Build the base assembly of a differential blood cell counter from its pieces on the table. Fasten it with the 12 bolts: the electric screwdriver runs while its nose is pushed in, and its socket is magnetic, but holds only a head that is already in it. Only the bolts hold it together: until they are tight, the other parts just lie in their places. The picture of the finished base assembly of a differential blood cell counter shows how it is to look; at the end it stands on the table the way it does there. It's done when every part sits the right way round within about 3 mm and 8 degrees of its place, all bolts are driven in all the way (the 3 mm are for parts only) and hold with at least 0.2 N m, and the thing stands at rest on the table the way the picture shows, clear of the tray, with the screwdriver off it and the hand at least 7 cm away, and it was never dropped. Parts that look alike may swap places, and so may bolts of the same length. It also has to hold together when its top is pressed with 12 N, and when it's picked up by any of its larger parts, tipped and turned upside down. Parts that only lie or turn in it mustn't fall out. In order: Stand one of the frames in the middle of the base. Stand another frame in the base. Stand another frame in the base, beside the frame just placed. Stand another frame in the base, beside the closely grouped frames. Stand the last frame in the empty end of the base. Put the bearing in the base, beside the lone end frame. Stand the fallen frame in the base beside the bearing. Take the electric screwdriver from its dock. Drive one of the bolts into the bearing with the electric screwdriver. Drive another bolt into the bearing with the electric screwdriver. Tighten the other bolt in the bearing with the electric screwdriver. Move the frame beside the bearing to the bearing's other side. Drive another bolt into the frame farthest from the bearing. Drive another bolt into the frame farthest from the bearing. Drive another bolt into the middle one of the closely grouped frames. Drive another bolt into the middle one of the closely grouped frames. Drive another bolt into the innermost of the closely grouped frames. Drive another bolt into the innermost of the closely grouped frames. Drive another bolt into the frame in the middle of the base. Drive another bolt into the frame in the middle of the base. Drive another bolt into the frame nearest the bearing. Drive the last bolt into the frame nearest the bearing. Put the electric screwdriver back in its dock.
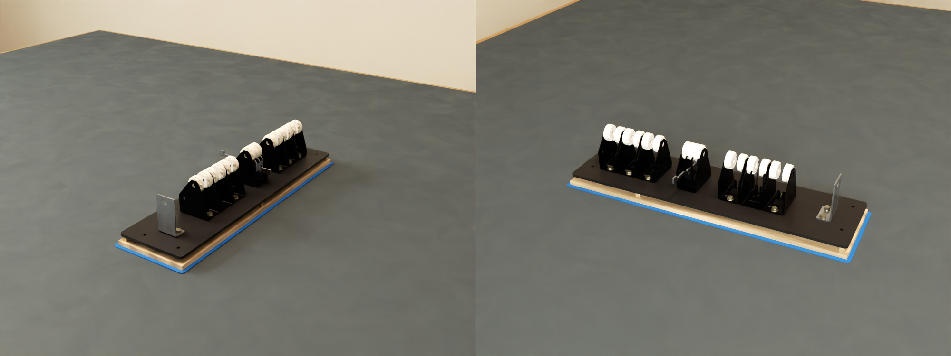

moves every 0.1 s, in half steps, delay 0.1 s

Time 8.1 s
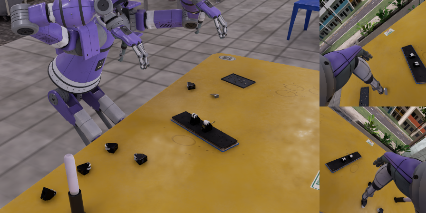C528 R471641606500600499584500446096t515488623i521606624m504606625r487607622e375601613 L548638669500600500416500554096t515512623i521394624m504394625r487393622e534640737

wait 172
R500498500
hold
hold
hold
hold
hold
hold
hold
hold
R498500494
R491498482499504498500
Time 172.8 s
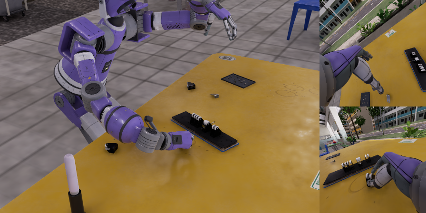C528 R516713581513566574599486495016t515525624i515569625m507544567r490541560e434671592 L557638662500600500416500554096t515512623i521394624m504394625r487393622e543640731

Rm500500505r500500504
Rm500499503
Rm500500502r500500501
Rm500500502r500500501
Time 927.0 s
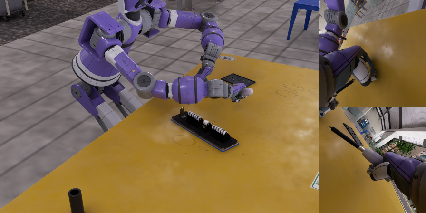C528 R587715657553584511549459577000t535565602i520540564m505540564r490538559e479683641 L544724694518595476579500561000t518463606i519444607m507455565r490457558e558664790

hold
Ri501507494
hold
Rr500504496
hold
hold
Li500499500
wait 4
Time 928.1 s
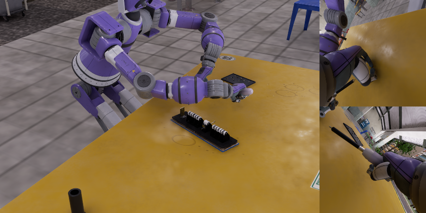C528 R587715657553584511549459577000t535565602i521541565m505540564r490538558e479683641 L544724694518595476579500561000t518463605i519443606m507455565r490457558e558664790

hold
Rr500504497
Li500499501
hold
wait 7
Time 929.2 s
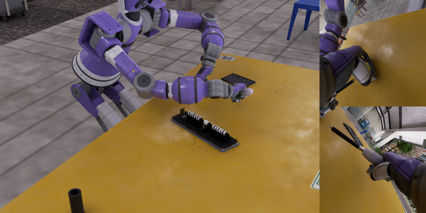C528 R587715657553584511549459577000t535565602i521541565m505540564r490538559e479683641 L544724694518595476579500561000t518463605i519443606m507455565r490457558e558664790

R501492498 L501496502
R506480492 L502482508502498499500
R506466478495500497500 L517474516504494499500
R501456458487502491500 L547478528510488499500t500501500m500501504r500501504e500474516
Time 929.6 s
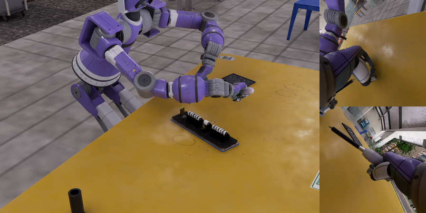C528 R588711654554584509549460578000t535565602i521541565m505540564r490538559e480681640 L547720696519596479578499563000t518463606i519442607m507455565r490457558e558662791

R491450438479504485500 L577488539515482500500t499501501i499499501m500501507r500502506
R484450428472506481500i500506493 L588492542517480502500t499502501m499501507r500502506
R481448422469506478500 L593494545516480504500m499500505r500501504
R481450424469506478500 L593494545514480506500
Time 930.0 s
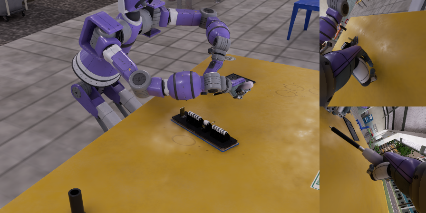C528 R585700638566575491547469583000t535565602i520541564m505540564r490538558e474678633 L565719705519598492568492573001t518465606i518441608m506457573r490460565e558659795

R481450422469506478500 L596494546513480509500r500500502
R481452422469506478500 L598494546509480510500m500500501r500500501e501490498
R480452420469508478500 L598494546507480510500
R483454424469506479500 L595494544504480513500
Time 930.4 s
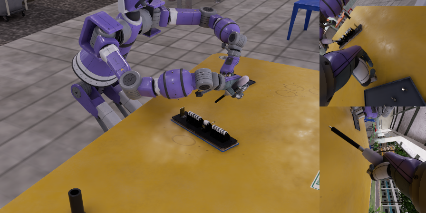C528 R582691624575561474547479586000t535565602i520541564m505540564r490538558e466676627 L582718714513599499559493580001t517466607i518441608m506457574r490460566e558657795

R482452422469506479500 L596496546502482514500
R482452420469506478500 L593496545500482515500
R478452419469508478500 L579498538499486513500
R481452422469508478500 L556506528498490509500
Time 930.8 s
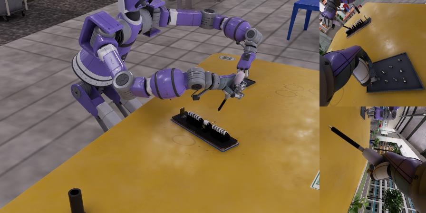C528 R578680605582538457549493587000t535565602i520541564m505540564r490538558e460675624 L602717723501600500549499587001t517466607i518441608m506457574r490460566e559659788

R483452424469506478500 L531510516499494504500
R484452419469506478500r499503496 L515508508
R482460422471506479500
R484472428474506480500
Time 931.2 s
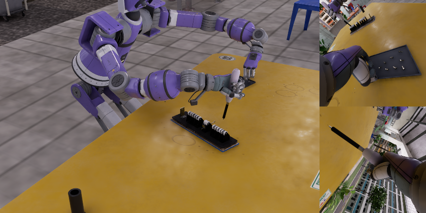C528 R575670590584517449551503586000t535565602i520540564m505540564r490537558e458675623 L604719725500600500548500588001t517466607i518441608m506457574r490460566e560660785

R489496445479506485500i501507494
R494520471488504493500
R497538488
R499540496498500501500r500504497
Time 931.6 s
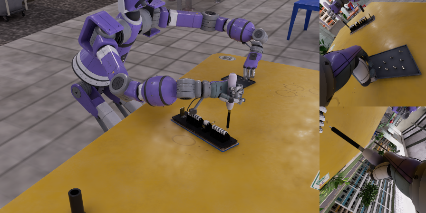C528 R573673582584506446553508584000t535565602i520541565m505540564r490537558e459678625 L604719725500600500547500588001t517465607i518441608m506457574r490460566e560660785

R499530498
hold
R501502502
hold
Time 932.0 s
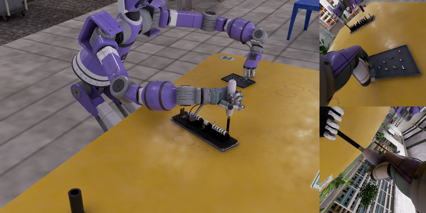C528 R573677582584505446553509584000t535565602i520541565m505540564r490538558e459680626 L604718725500600500547500588001t517466607i518441608m506457574r490460566e560660785

hold
hold
hold
R500498500
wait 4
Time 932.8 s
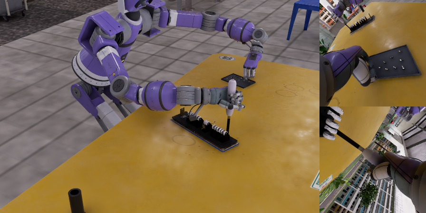C528 R573677582584505446553509584000t535565602i520541565m505540564r490538558e459680626 L604718725500600500547500588001t517466607i518441608m506457574r490460566e560660785

hold
hold
hold
hold
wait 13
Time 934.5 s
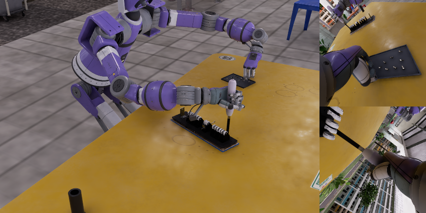C528 R573677582584505446553509584000t535565602i520541565m505540564r490538558e459680626 L604718725500600500547500588001t517466607i518441608m506457574r490460566e560660785

hold
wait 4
L497500503t500501500i500499500
Ri501506493 L488504508500496500500
L478510512500490500500i500499500e492496546
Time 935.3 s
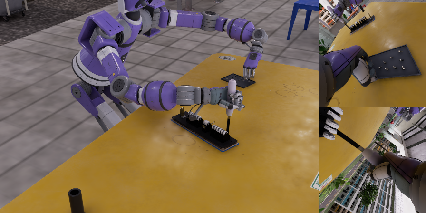C528 R573677582584505446553509584000t535565602i520541565m505540564r490538558e459680626 L604719725500600500547500588002t517466606i518440608m506457574r490460566e559660787

L477518513500490500500
L482520511500492500500
L489520505
L496516501
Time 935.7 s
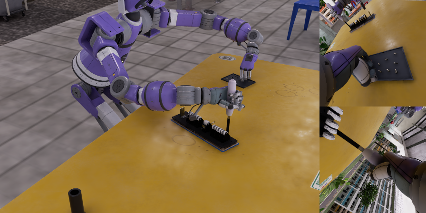C528 R573677582584505446553509584000t535565602i521540564m506540564r490538558e459680625 L600723727500600500542500591003t517466606i518440608m506457574r490460566e558661793

L500510500
hold
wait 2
Li499499501
Ri500507494m499507495
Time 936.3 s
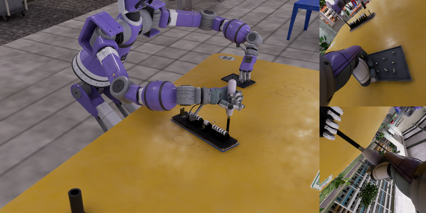C528 R573677582584505446553509584000t535565602i520541564m505540564r490538558e459680625 L600723727500600500542500591003t517466606i518440607m506457574r490460566e558661793

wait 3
Lt500497499i500502499m500500499r500500499
Lt501495498i501504498m500500497r500500497
hold
Lm500500497r500500497
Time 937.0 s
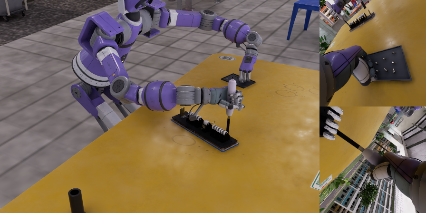C528 R573677582584505446553509584000t535565602i520541565m505540564r490538558e459680625 L600724727500600500542500591000t518463605i519443606m506457571r490460563e558661793

Rm500507495 Li500502500m500500497r500500497
Lt500499500m500500497
Lt500499500m500500497r500500497
Ri501506494 Lt500498499i500502500m500500497r500499497
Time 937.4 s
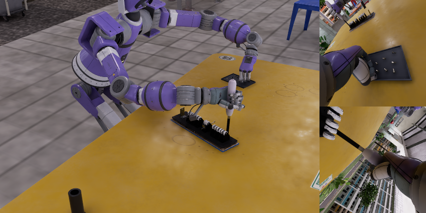C528 R573677582584505446553509584000t535565602i520541565m505540564r490538558e459680625 L600724727500600500542500591000t518461605i519445606m506457567r490460560e558661793

Rm501508495 Lm500500497
Lt500498500m500500497r500499498
Li500502500m500499498r500499498
Lt500498500m500499498
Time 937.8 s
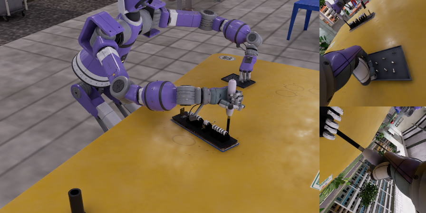C528 R573677582584505446553509584000t535565602i520541565m506540564r490538558e459680625 L600724727500600500542500591000t518460604i519446606m506456564r490458557e558661793

Lm500499499r500499499
Lt500497499m500499499
Rm499507495
hold
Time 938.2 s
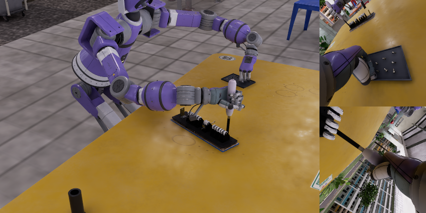C528 R573677582584505446553509584000t535565602i520541565m505540564r490538558e459680625 L600724727500600500542500591000t518459605i519446606m506455563r490457556e558661793

Li501503499
hold
hold
Li500503499
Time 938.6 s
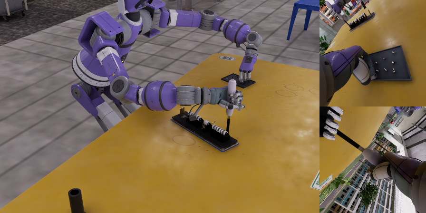C528 R573677582584505446553509584000t535565602i520541565m505540564r490538558e459680625 L600724727500600500542500591000t518459605i520446606m506455563r490457556e558661793

hold
hold
hold
hold
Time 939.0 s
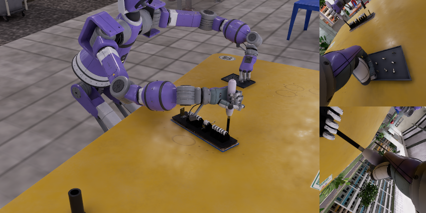C528 R573677582584505446553509584000t535565602i520541565m505540564r490538558e459680625 L600724727500600500542500591000t518460605i519446607m506455563r490457556e558661793

hold
hold
Rm500507495
hold
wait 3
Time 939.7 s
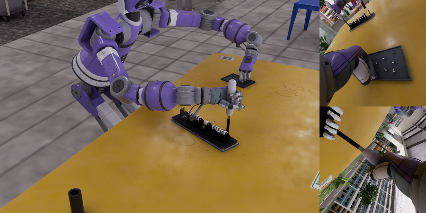C528 R573677582584505446553509584000t535565602i521540564m505540564r490538558e459680625 L600724727500600500542500591000t518460605i519446607m506455563r490457556e558661793

Ri501506493
hold
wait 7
Ri500507494
hold
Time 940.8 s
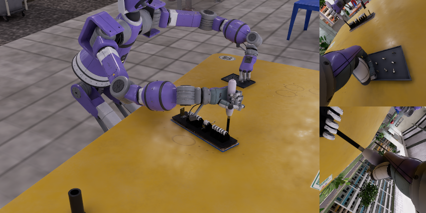C528 R573677582584505446553509584000t535565602i520541565m505540564r490538558e459680625 L600724727500600500542500591000t518460605i519446607m506455563r490457556e558661793

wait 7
Rm501507495
R502500499
R504504499
R503506497
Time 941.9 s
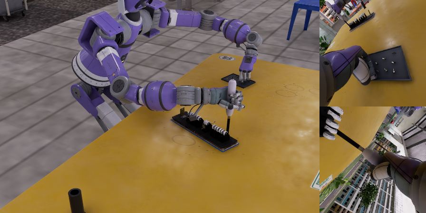C528 R574678582584505446553509584000t535565602i520541565m506540564r490538558e459680626 L600724727500600500542500591000t518460605i519446607m506455563r490457556e558661793

R501508498i501506493
R497510497m499507495
R497510497
R497508497
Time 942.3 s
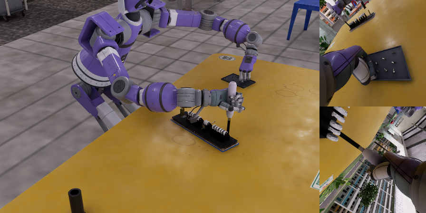C528 R573679581584505446553509584000t535565602i520540564m505540564r490538558e460681626 L600724727500600500542500591000t518460605i519446607m506455563r490457556e558661793

R499506498
R500506500
R500504500
R500504500
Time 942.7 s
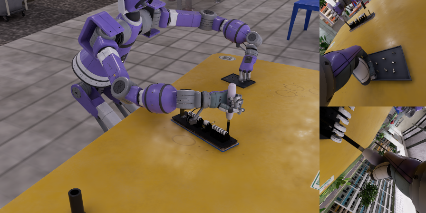C528 R573680581584505446553508584000t535565602i520540564m505540564r490538558e460681626 L600724727500600500542500591000t518460605i519446607m506455563r490457556e558661793

R500506500i501507494
hold
R500506500
hold
R500506500
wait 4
R500506500
R502508499
R502512499
R502512499
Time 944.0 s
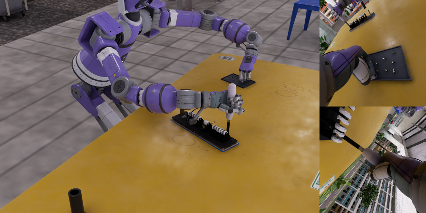C528 R573681581584506446553508584000t535565602i521541565m505540564r490538558e460681626 L600724727500600500542500591000t518460605i519446607m506455563r490457556e558661793

hold
R502508499500500500500
hold
Rr500503497
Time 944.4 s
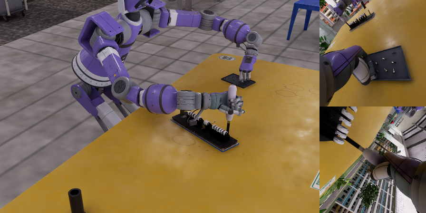C528 R573682581584507446554508584000t535565602i521541565m505540564r490538559e460681626 L600724727500600500542500591000t518460605i519446607m506455563r490457556e558661793

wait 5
Ri500507493
hold
R499500502
R499496502m501507495
hold
R500496500
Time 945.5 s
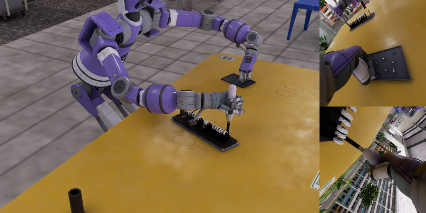C528 R573682581584506446553509584000t535565602i520541564m506540564r490538559e460682626 L600724727500600500542500591000t518460605i519446607m506455563r490457556e558661793

hold
hold
Rm499507495r500504496
hold
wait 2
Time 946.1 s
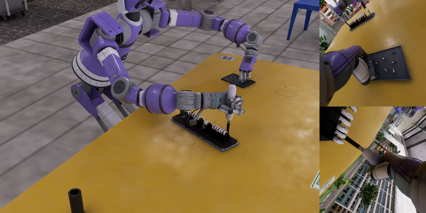C528 R573681581584505446553508584000t535565602i520541564m505540564r490538558e460682626 L600724727500600500542500591000t518460605i519446607m506455563r490457556e558661793

R499502498i501507494
R499506498
R501508498
R504510499
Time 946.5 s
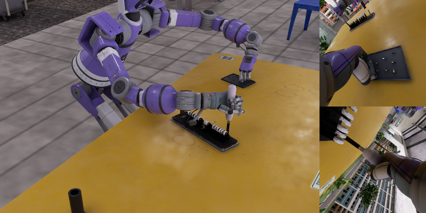C528 R573682581584506446554508584000t535565602i520541565m505540564r490538558e460682626 L600724727500600500542500591000t518460605i519446607m506455563r490457556e558661793

R504514499500500500500
R502516499
R500516500
R500516500
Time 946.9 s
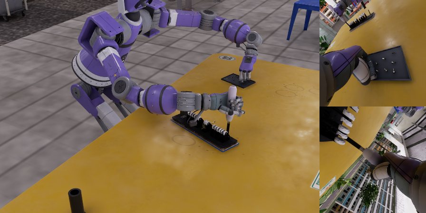C528 R573683581584507446554508584000t535565602i520541565m505540564r490538558e461682627 L600724727500600500542500591000t518460605i519446607m506455563r490457556e558661793

hold
R502516499r499503496
hold
hold
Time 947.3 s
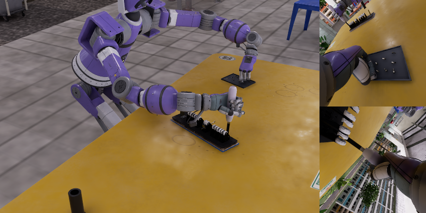C528 R573683581584507446554508584000t535565602i520541565m505540564r490538558e461681627 L600724727500600500542500591000t518460605i519446607m506455563r490457556e558661793

hold
hold
hold
hold
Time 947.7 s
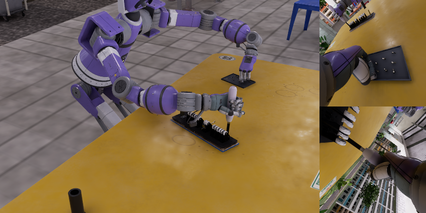C528 R573683581584507446553508584000t535565602i520541565m505540564r490538558e461681627 L600724727500600500542500591000t518460605i519446607m506455563r490457556e558661793

Rm501507495
Ri502506494
hold
hold
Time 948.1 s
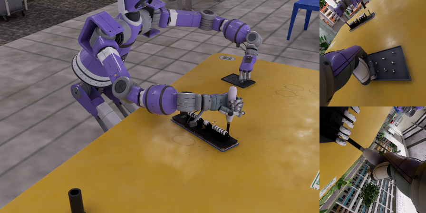C528 R573683581584507446553508584000t535565602i521540565m506540564r490537558e461681627 L600724727500600500542500591000t518460605i519446607m506455563r490457556e558661793

Rr500504497
hold
R501512502i500507494
hold
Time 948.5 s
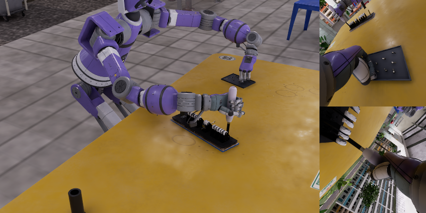C528 R573683581584507446553508584000t535565602i521541565m506540564r490538559e461681627 L600724727500600500542500591000t518460605i519446607m506455563r490457556e558661793

Rm499508495r500504496
hold
hold
hold
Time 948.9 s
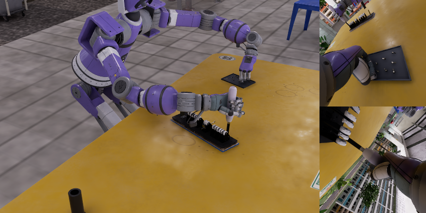C528 R573683581584507446553508584000t535565602i520541565m505540564r490538559e461682627 L600724727500600500542500591000t518460605i519446607m506455563r490457556e558661793

hold
Rm500507495
hold
hold
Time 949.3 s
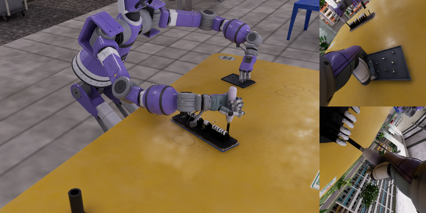C528 R573683581584507446553508584000t535565602i520541565m505540564r490538559e461682627 L600724727500600500542500591000t518460605i519446607m506455563r490457556e558661793

hold
hold
hold
hold
